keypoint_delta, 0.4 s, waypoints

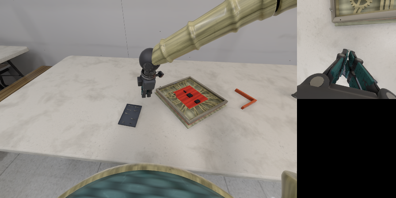R -13 415 465, -9 97 23, 20 24 -95, 6. Base. Head 6 44. Camera 1264, 0 70 71, 100 0 0

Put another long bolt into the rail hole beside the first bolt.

R486496538584493498590485511 B500500500
